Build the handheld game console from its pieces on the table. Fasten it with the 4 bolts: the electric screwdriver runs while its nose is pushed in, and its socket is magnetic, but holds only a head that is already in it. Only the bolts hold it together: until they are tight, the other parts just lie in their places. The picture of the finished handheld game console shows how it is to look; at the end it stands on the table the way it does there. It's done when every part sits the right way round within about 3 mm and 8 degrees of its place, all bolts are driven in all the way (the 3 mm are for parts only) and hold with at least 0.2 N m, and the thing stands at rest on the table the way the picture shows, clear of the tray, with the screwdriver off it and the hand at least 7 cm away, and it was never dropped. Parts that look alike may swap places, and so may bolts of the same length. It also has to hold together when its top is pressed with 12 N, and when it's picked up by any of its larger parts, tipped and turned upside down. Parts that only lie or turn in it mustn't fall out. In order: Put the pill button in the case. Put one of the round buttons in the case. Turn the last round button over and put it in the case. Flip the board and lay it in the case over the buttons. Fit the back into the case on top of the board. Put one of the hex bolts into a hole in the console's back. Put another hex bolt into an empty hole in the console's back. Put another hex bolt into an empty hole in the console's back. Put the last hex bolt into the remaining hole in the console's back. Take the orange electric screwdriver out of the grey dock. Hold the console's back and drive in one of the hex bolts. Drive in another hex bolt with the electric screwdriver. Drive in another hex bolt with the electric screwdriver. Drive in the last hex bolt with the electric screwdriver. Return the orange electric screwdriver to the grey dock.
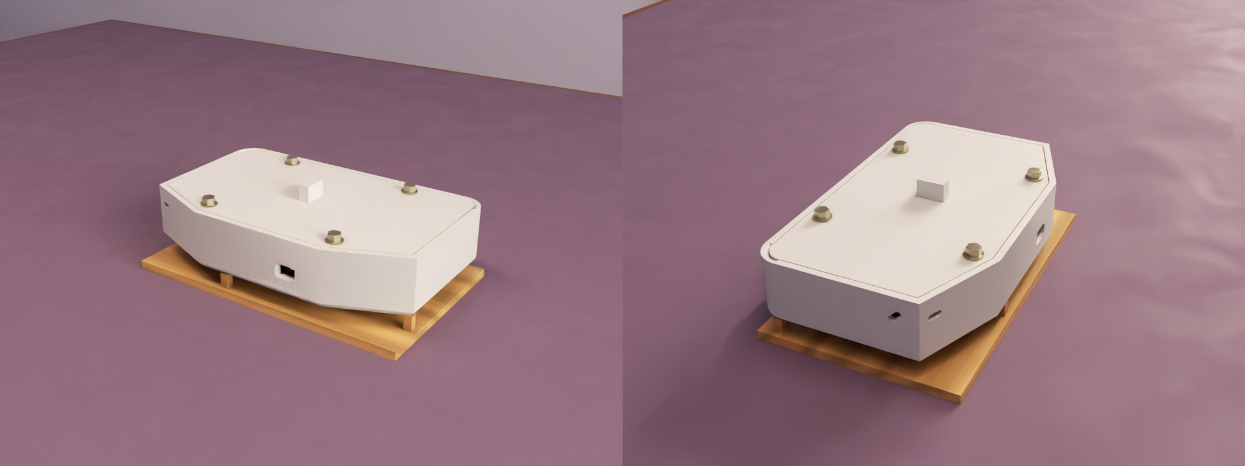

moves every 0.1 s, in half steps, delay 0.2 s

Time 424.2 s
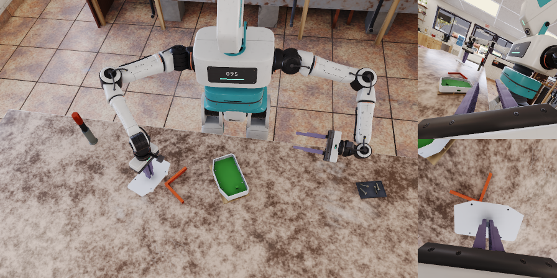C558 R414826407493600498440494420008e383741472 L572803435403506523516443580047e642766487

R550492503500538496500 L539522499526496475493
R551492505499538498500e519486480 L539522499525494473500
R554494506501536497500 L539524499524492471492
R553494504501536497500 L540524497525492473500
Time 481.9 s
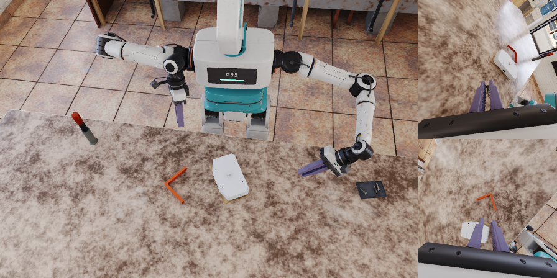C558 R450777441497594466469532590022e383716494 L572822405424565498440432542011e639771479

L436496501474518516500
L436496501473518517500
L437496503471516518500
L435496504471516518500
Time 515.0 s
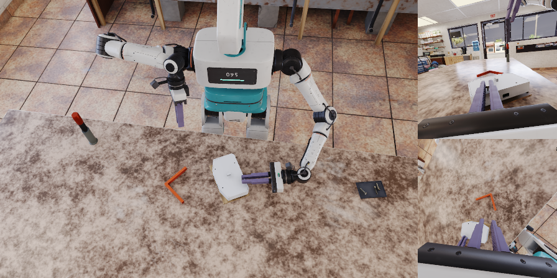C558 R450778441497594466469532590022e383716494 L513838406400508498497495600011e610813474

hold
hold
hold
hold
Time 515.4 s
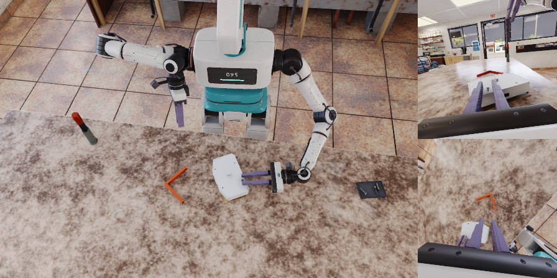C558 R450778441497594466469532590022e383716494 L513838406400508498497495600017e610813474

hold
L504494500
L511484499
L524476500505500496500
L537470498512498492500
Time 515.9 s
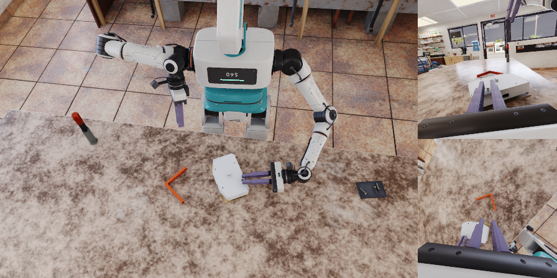C558 R450778441497594466469531590022e383716494 L514836406400508498497495600018e611812474

L551474496521496488500
L564482495527494483500
L567488493529492482500
L569496492529492482500
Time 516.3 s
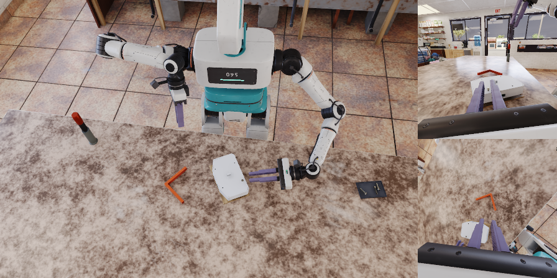C558 R450778441497594466469532590022e383716494 L525831405402518497493481598018e621803475

L572500493529492482500
L572502493528490480500
L572504493528488480500
L574502492529488482500
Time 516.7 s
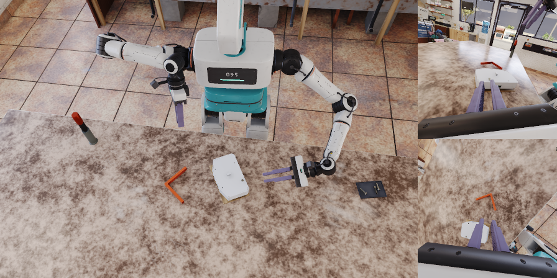C558 R450778441497594466469531590022e383716494 L541831403406533495482461590018e630793476

L574504494527486483500
L575506491526484481500
L574508492526484481500
L574506492526484481500
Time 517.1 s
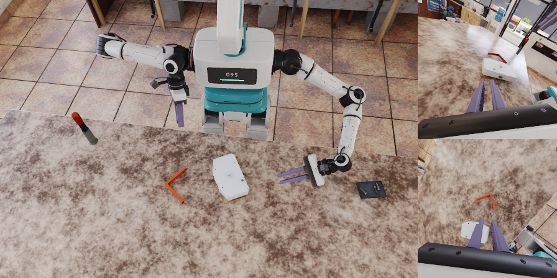C558 R450778441497594466469532590022e383716494 L558832402412547494466446577018e635784477

L574508494526482481500
L574506494525480482500
L574508494522480481500
L574508494522480481500
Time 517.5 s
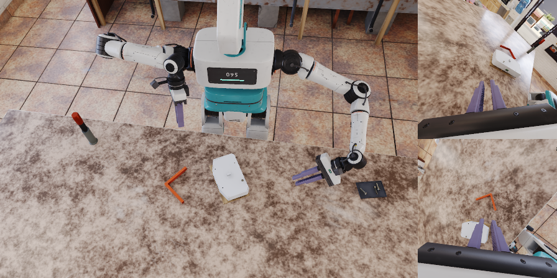C558 R450778441497594466469532590022e383716494 L574833400421560493448439559018e637777478

L574508494522478481500
L574510494522478481500
L575510491520476482500
L575510491520476482500
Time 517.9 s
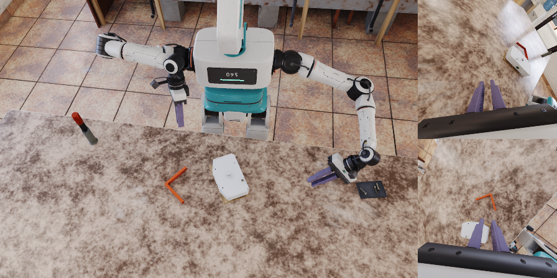C558 R450778441497594466469532590022e383716494 L591835399432572492431439539018e638773478

L575510491520476482500
L575510491518474481500
L575512491516472482500
L576512493516472482500
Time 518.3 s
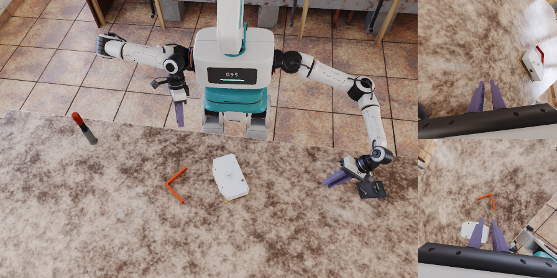C558 R450778441497594466469532590022e383716494 L608837397444582491418445515018e638772477

L576514493516472482500
L575514491513472481500
L574514492511472482500
L574516494511472482500
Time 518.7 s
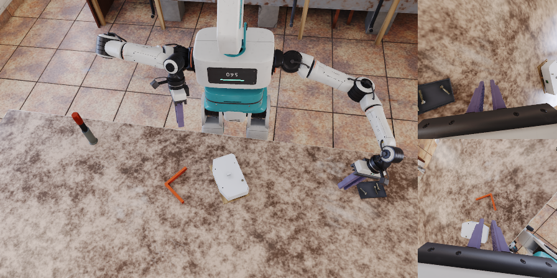C558 R450778441497594466469532590022e383716494 L625840396458590491410457490018e638771475

L574518494511470482500
L572522493509470482500
L568526495507470481500
L559528495505472482500
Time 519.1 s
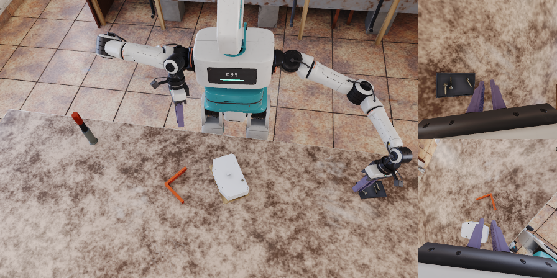C558 R450778441497594466469532590022e383716494 L642844395472595491411470466018e636772471

L542524496505480487500
L524516500503488492500
L511508499500494496500
hold
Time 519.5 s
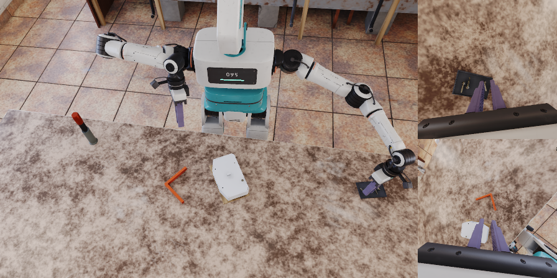C558 R450778441497594466469531590022e383716494 L651849394482598491415480451018e634773469

hold
hold
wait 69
L502506499
L501512497
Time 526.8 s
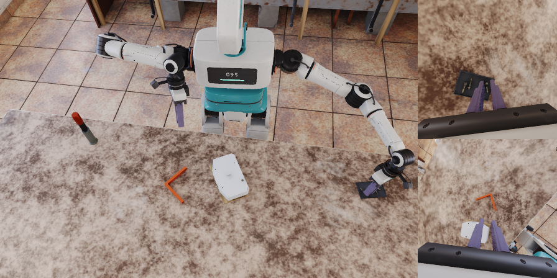C558 R450778441497594466469532590022e383716494 L651849394483598490415481451018e635773469

L501518497
L501522497
L499520498
L500514500
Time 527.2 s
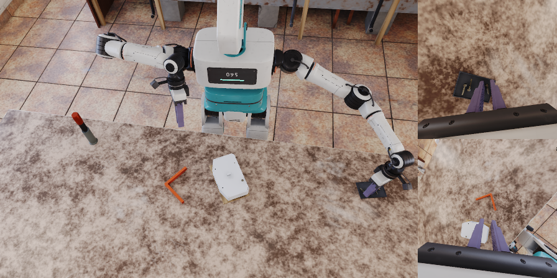C558 R450778441497594466469532590022e383716494 L652853393483598490415481451018e633774467

L501508502
L500506500
hold
hold
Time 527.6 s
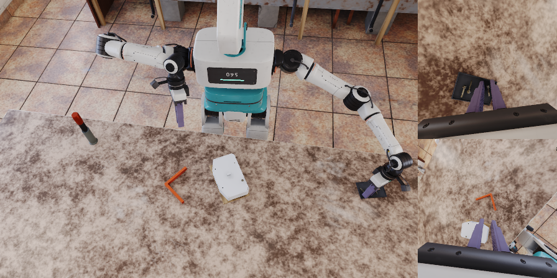C558 R450778441497594466469532590022e383716494 L652855393483598490415481451018e633775467

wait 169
L500502500500500500482
hold
hold
hold
hold
hold
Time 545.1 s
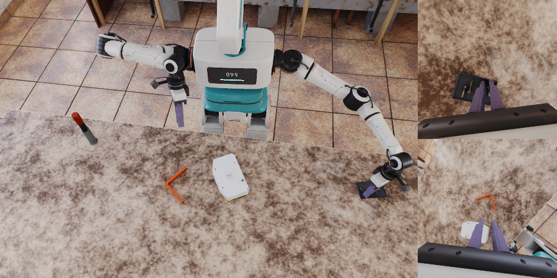C558 R450778441497594466469532590022e383716494 L652855394484598490415481451010e633775467

L499498498
L499492498
L496476500501502502500
L488458503500510504500
L477446506497518508500
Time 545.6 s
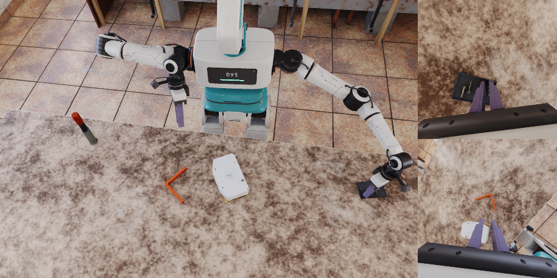C558 R450778441497594466469531590022e383716494 L651854393483598491415481451010e633774467

L459444510497526512500
L445448515497532517500
L435454517496532520500
L427462519495532518500
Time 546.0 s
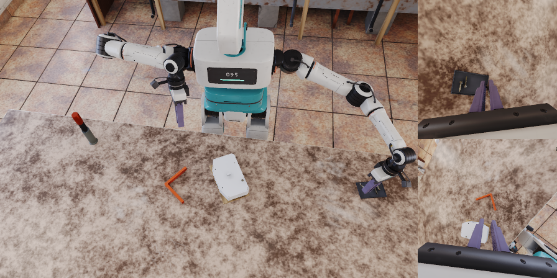C558 R450778441497594466469531590022e383716494 L645842395475597492410474465010e636771471

L425468519493532519500
L423472518491532519500e508488516
L421474519491532519500
L419478520490532520500
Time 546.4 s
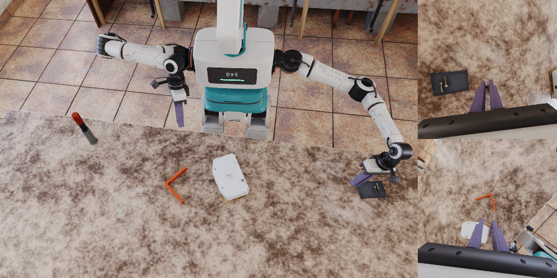C558 R450778441497594466469531590022e383715494 L629834399461592495409461490010e638768476

L421482519490530520500
L421482519489528518500
L420482522487528519500
L420484522485528520500
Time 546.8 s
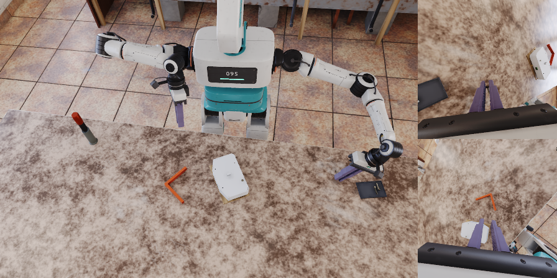C558 R450778441497594466469531590022e383715494 L611829403448585499416448515010e640767479

L419484520483528521500
L418486518483528521500
L419486520483526521500
L419486520483526521500
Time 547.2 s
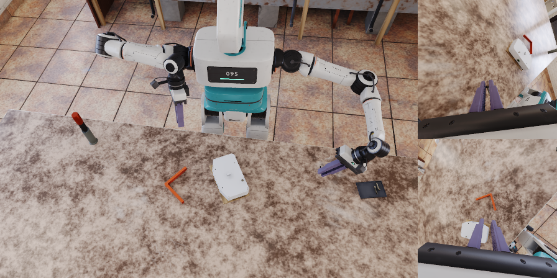C558 R450778441497594466469531590022e383715494 L593826408436577502430440539010e640767481

L421486519481524522500
L421490519479524521500
L420492522479522521500
L420492522480522523500e497510495
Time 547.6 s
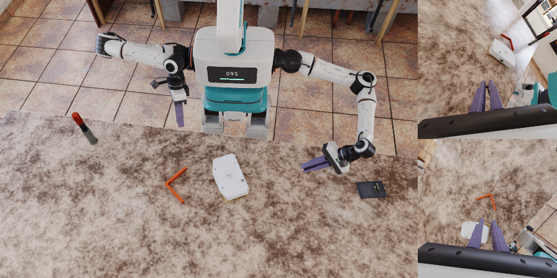C558 R450778441497594466469531590022e383715494 L575823412425566505449438560010e640769481

L422492521480520523500
L423492518477520522500
L421494519477518522500
L421494519477518522500
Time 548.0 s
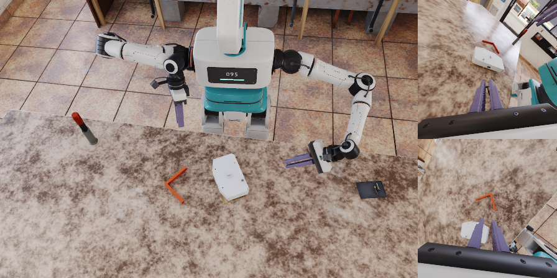C558 R450778441497594466469531590022e383716494 L557821417416554509471443576010e639773480

L423496518475516523500
L423498518475516523500
L423500518475514523500
L422502521473514523500
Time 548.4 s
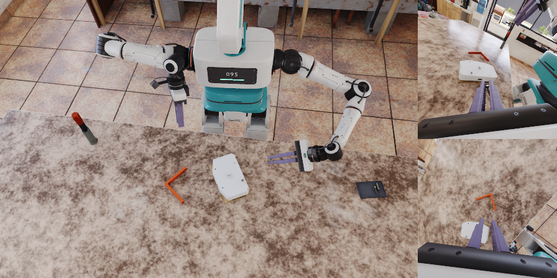C558 R450778441497594466469532590022e383716494 L539820421410541512491455589010e636781477

L422506521473512523500
L423510520473510523500
L426514521473510523500
L434520520475508523500
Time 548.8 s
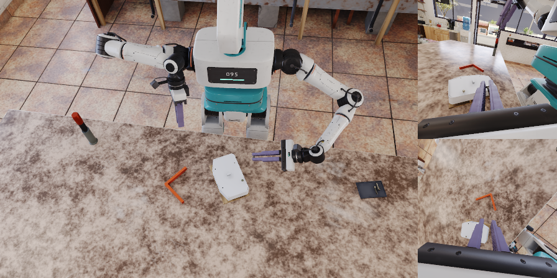C558 R450778441497594466469531590022e383716494 L521821426405527514507474596010e629793476

L443532515476506520500
L459538510479506516500
L476534505487504510500
L490526502494502505500
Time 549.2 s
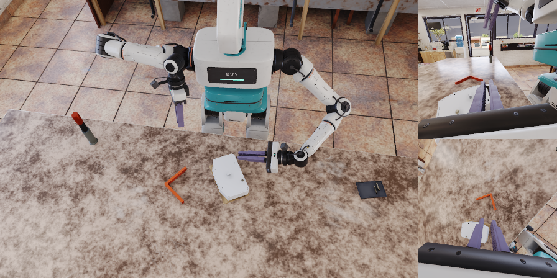C558 R450778441497594466469531590022e383716494 L507826430402513517516495599010e619806476

L496514502
L500506500
hold
hold
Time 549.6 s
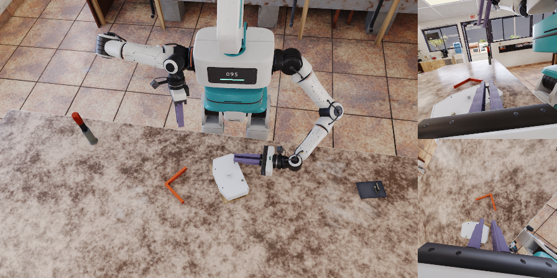C558 R450778441497594466469532590022e383716494 L505831430402510517518500598010e617809476

hold
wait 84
L497502499497500499500
L497504499494500501500
L500506500494500501500
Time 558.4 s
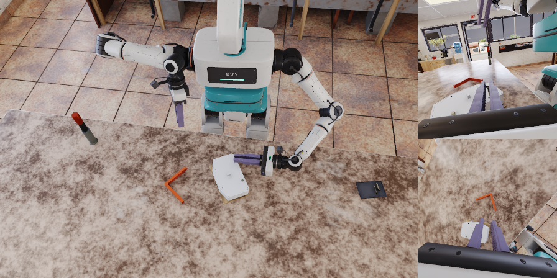C558 R450778441497594466469532590022e383716494 L505831430402511517518500598010e617809476

L500506500
L500506500
L500506500
L500506500
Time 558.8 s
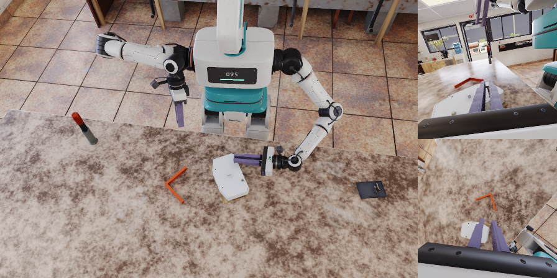C558 R450778441497594466469532590022e383716494 L505832430402511517518503598010e616809477

hold
L500506500
hold
hold
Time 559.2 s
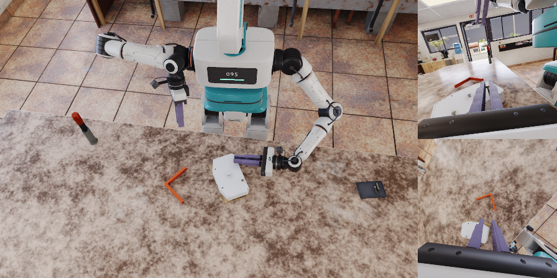C558 R450778441497594466469532590022e383716494 L505833430402511517517503598010e616809477

hold
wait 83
L500502500498500501500
L500506500
L500510500501500502500
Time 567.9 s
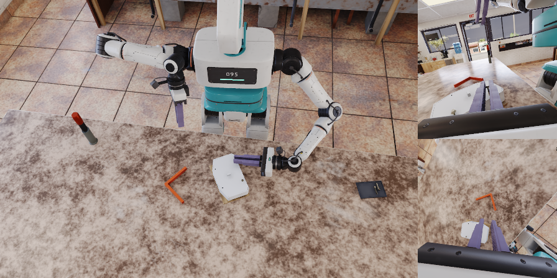C558 R450778441497594466469532590022e383716494 L505834430402511517518504598010e616810477

L500514500502500504500
L500514500
L500512500
L500508500
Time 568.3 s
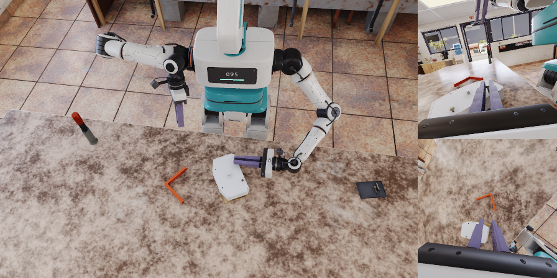C558 R450778441497594466469531590022e383716494 L505837430402509517517504598010e614811477

L500506500
hold
hold
hold
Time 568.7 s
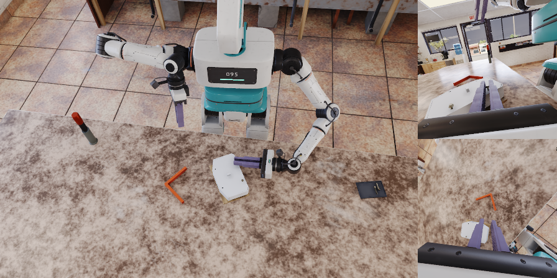C558 R450778441497594466469532590022e383716494 L505838430402509517517504598010e614812477

hold
L500500500
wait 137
L500500500500500500515
L500500500500500500507
hold
hold
hold
hold
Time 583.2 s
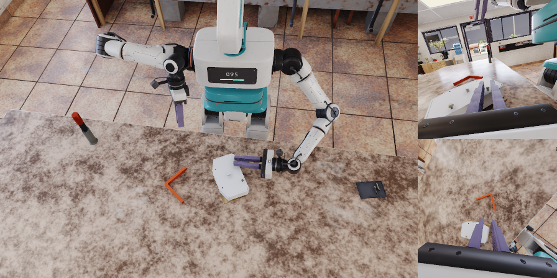C558 R450778441497594466469532590022e383716494 L505838430402509517517504598017e614812477

hold
L504494500
L513484499499500498505
L529474495499500494500
L549468491499500489500
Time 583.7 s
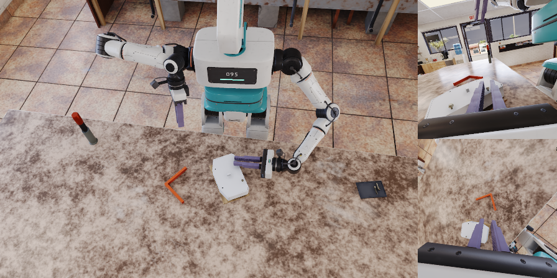C558 R450778441497594466469531590022e383716494 L505837430402509517517504598017e615811478

L573474486501500482500
L590482485502500477504
L598492483501500473500
L602498481501500473504
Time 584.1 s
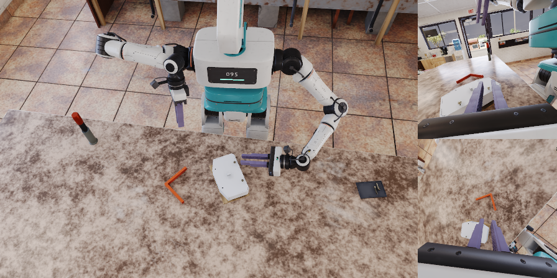C558 R450778441497594466469532590022e383716494 L518831427404520517517502598027e626799478

L604502482503500472500
L605506484502500471504
L605508484500500471500
L604508482501500473503
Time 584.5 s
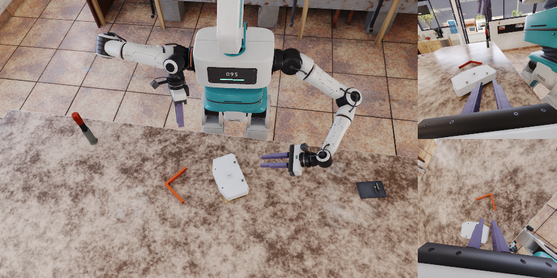C558 R450778441497594466469532590022e383716494 L541831424410540516517497599035e634786480

L604510482500498471500
L604512482500498471504
L605512484500498471500
L604510482500498471500
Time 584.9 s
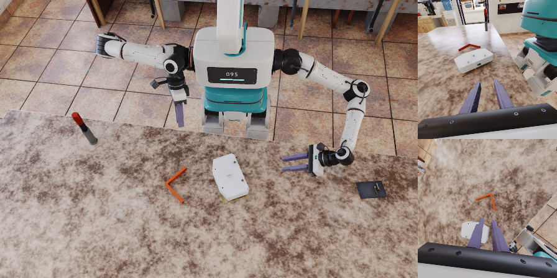C558 R450778441497594466469532590022e383716494 L565833420421559515514494599042e638777481

L604510482500498471500
L604512482500498471500
L606514482500498471500
L606514482497496470504
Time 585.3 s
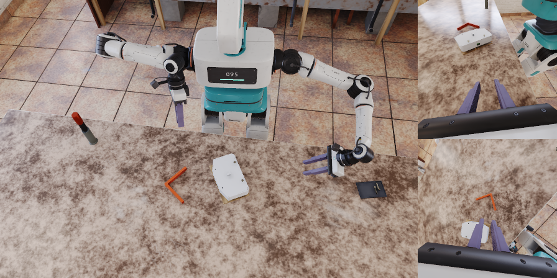C558 R450778441497594466469532590022e383716494 L589835416435574514511491599041e639773481

L606514482497496470500
L607514483499498470500
L606514482500496471500
L606516482497496470504
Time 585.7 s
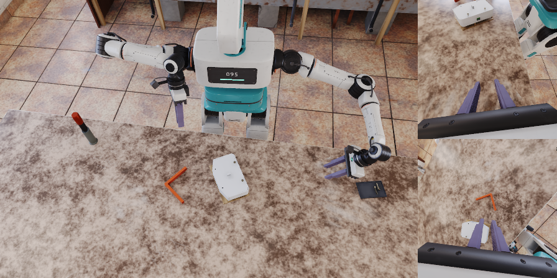C558 R450778441497594466469532590022e383716494 L613838412452587511506490599041e639772478

L609516482497496470500
L609516482497496470500
L606520482495496471500
L606524482495498471500
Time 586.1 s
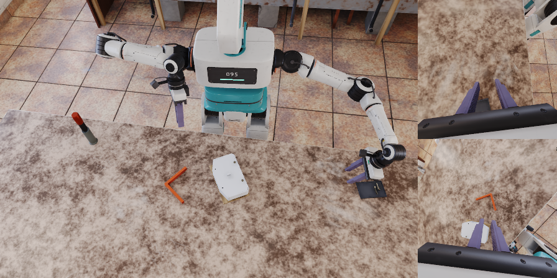C558 R450778441497594466469532590022e383716494 L637841408471595509500490600045e637772474

L602528481495498471503
L588532481495496471500
L564528486496498478500
L540522490498498486500
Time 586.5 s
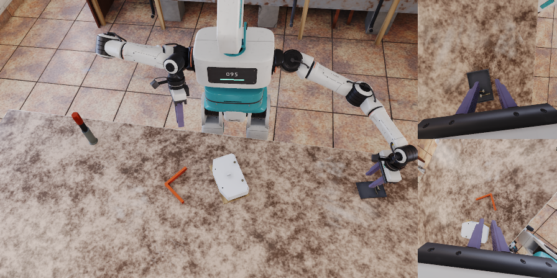C558 R450778441497594466469532590022e383716494 L660846405491599506496494600045e634773468

L518514492498500492503
L505504496498500496494
hold
hold
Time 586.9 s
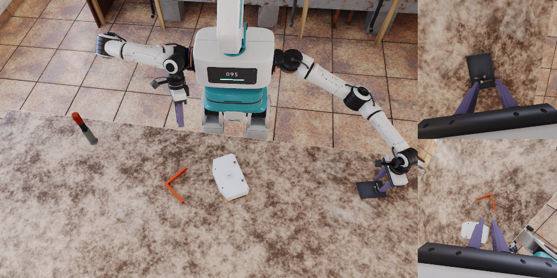C558 R450778441497594466469532590022e383716494 L667850403499600505494495600048e633774466

hold
hold
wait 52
L500504500
L502510499
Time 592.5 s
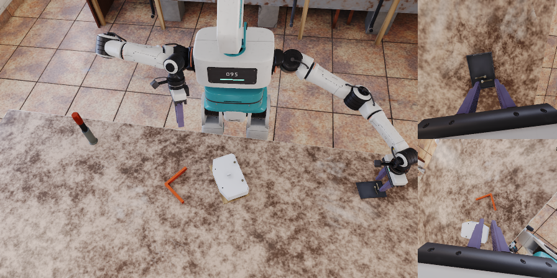C558 R450778441497594466469532590022e383716494 L667850403500600504494496600042e633774467

L500516500
L500520500
L501520502
L500516500
